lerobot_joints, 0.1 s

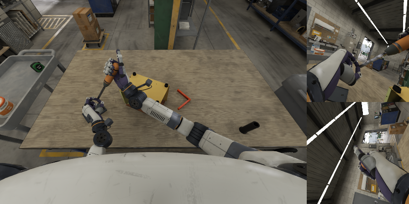R joints 30 -1 -60 86 50 25 96, 496 207 429, -8 67 74, 99 15 -3, 0, tips 67 94 79, 21 37 73, 5 32 67, -11 29 65, -28 41 73. L joints -28 12 -8 121 89 42 -31, 450 297 223, 96 -2 -26, -17 -82 -54, 0, tips 18 -41 106, 19 -53 107, 6 -45 63, -10 -43 56, -22 -42 51. Torso joints 781. Base. Head 0 58. Camera 119 -1 718, 53 0 -85, 0 -100 0
{"right_j1.pos": 30.2, "right_j2.pos": -0.6, "right_j3.pos": -60.1, "right_j4.pos": 86.3, "right_j5.pos": 50.3, "right_j6.pos": 25.5, "right_j7.pos": 95.5, "right_grip.pos": 0, "right_thumb_x.pos": 66.7, "right_thumb_y.pos": 94.4, "right_thumb_z.pos": 79.3, "right_index_x.pos": 21.4, "right_index_y.pos": 36.6, "right_index_z.pos": 73.3, "right_middle_x.pos": 5.0, "right_middle_y.pos": 31.8, "right_middle_z.pos": 67.4, "right_ring_x.pos": -11.0, "right_ring_y.pos": 29.2, "right_ring_z.pos": 64.8, "right_little_x.pos": -28.2, "right_little_y.pos": 41.2, "right_little_z.pos": 73.1, "left_j1.pos": -28.4, "left_j2.pos": 12.4, "left_j3.pos": -8.0, "left_j4.pos": 121.2, "left_j5.pos": 88.6, "left_j6.pos": 42.1, "left_j7.pos": -30.9, "left_grip.pos": 0, "left_thumb_x.pos": 17.5, "left_thumb_y.pos": -40.6, "left_thumb_z.pos": 106.4, "left_index_x.pos": 19.1, "left_index_y.pos": -53.1, "left_index_z.pos": 106.8, "left_middle_x.pos": 6.5, "left_middle_y.pos": -44.6, "left_middle_z.pos": 63.0, "left_ring_x.pos": -9.9, "left_ring_y.pos": -42.8, "left_ring_z.pos": 56.0, "left_little_x.pos": -21.9, "left_little_y.pos": -42.0, "left_little_z.pos": 50.9, "t1.pos": 780.7, "forward.pos": 0.0, "left.pos": 0.0, "turn_left.pos": 0.0, "pan.pos": -0.1, "tilt.pos": 57.9}

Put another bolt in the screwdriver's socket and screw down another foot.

{"right_j1.pos": 30.0, "right_j2.pos": -0.8, "right_j3.pos": -59.9, "right_j4.pos": 86.4, "right_j5.pos": 50.4, "right_j6.pos": 25.4, "right_j7.pos": 95.4, "right_grip.pos": 0, "right_thumb_x.pos": 63.5, "right_thumb_y.pos": 96.1, "right_thumb_z.pos": 79.7, "right_index_x.pos": 21.5, "right_index_y.pos": 37.1, "right_index_z.pos": 68.7, "right_middle_x.pos": 5.0, "right_middle_y.pos": 35.6, "right_middle_z.pos": 61.4, "right_ring_x.pos": -11.8, "right_ring_y.pos": 32.7, "right_ring_z.pos": 59.8, "right_little_x.pos": -28.5, "right_little_y.pos": 41.6, "right_little_z.pos": 71.3, "left_j1.pos": -28.4, "left_j2.pos": 12.4, "left_j3.pos": -8.1, "left_j4.pos": 121.3, "left_j5.pos": 88.9, "left_j6.pos": 42.1, "left_j7.pos": -31.1, "left_grip.pos": 0, "left_thumb_x.pos": 18.7, "left_thumb_y.pos": -46.0, "left_thumb_z.pos": 103.3, "left_index_x.pos": 20.0, "left_index_y.pos": -47.3, "left_index_z.pos": 103.1, "left_middle_x.pos": 6.4, "left_middle_y.pos": -44.6, "left_middle_z.pos": 62.9, "left_ring_x.pos": -10.0, "left_ring_y.pos": -42.9, "left_ring_z.pos": 55.7, "left_little_x.pos": -21.5, "left_little_y.pos": -42.0, "left_little_z.pos": 51.3, "t1.pos": 780.7, "forward.pos": 0.0, "left.pos": -0.1, "turn_left.pos": 0.0, "pan.pos": -0.1, "tilt.pos": 57.9}
